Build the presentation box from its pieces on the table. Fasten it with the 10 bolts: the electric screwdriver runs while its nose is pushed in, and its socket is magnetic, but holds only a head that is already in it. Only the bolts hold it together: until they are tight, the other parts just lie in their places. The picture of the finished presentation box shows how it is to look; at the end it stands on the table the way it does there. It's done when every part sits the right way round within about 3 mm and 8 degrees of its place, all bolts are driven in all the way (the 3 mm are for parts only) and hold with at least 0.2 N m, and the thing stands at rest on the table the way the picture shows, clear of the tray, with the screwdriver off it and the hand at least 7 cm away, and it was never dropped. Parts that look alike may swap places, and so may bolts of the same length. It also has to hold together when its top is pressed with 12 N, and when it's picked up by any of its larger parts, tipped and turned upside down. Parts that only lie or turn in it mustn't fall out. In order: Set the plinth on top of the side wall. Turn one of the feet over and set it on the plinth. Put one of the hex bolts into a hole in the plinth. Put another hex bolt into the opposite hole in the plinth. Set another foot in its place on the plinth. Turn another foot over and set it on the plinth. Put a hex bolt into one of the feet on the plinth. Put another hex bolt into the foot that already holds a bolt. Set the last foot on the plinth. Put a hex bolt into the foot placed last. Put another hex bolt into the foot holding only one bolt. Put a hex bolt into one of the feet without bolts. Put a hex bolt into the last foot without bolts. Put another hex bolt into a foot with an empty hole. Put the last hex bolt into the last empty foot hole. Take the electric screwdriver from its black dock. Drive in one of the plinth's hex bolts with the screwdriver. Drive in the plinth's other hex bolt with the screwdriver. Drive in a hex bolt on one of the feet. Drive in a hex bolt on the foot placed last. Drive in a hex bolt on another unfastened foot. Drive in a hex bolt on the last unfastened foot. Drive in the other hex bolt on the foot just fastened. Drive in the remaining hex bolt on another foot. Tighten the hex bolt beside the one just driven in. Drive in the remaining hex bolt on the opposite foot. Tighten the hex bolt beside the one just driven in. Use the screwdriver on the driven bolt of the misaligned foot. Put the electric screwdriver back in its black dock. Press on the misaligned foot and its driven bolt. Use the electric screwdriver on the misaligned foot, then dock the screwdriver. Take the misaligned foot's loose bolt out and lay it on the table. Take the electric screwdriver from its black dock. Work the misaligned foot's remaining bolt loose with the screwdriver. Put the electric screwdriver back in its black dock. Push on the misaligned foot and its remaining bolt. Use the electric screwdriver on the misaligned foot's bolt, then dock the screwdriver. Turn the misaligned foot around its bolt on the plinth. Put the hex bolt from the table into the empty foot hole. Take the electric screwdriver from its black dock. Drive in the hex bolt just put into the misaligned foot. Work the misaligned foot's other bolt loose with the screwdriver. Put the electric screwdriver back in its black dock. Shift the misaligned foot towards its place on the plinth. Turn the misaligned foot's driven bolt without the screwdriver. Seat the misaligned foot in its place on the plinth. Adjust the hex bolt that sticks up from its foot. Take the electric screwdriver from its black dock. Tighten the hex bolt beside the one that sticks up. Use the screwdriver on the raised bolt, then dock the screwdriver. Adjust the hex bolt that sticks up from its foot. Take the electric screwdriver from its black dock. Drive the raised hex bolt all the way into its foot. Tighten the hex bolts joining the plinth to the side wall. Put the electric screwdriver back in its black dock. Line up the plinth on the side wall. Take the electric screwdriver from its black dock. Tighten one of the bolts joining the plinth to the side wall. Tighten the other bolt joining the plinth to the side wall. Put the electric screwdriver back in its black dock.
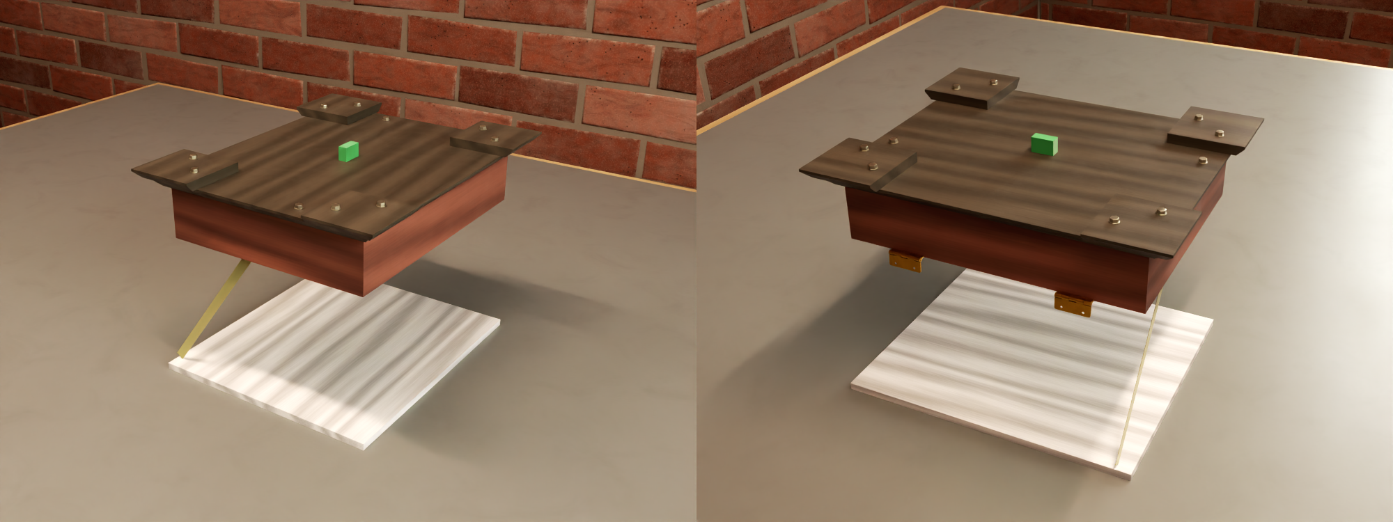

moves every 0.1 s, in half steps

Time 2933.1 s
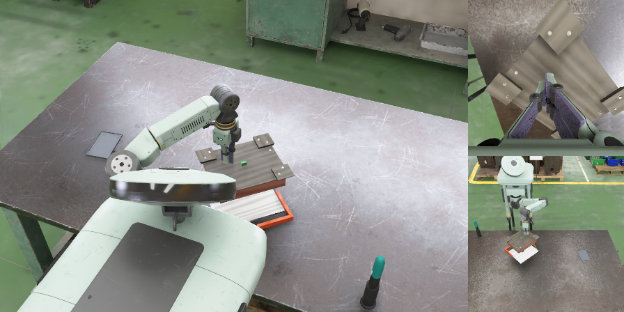C544 R489800564500600499542501591000e419760511

hold
hold
hold
hold
